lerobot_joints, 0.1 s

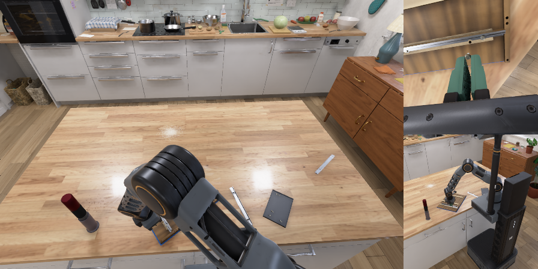R joints -52 49 103 -24 35 128, 367 316 76, 14 -20 -97, -82 -57 0, 6. Torso joints 555. Base. Camera 23 161 829, 73 -5 -68, -7 -100 0
{"j1.pos": -51.6, "j2.pos": 49.1, "j3.pos": 102.5, "j4.pos": -24.3, "j5.pos": 34.7, "j6.pos": 127.8, "grip.pos": 6, "t1.pos": 555.4, "forward.pos": 0.0, "left.pos": 0.0, "turn_left.pos": 0.0}

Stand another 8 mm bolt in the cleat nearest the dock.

{"j1.pos": -51.6, "j2.pos": 50.4, "j3.pos": 102.0, "j4.pos": -24.7, "j5.pos": 34.1, "j6.pos": 128.3, "grip.pos": 0, "t1.pos": 555.4, "forward.pos": 0.0, "left.pos": 0.0, "turn_left.pos": 0.0}
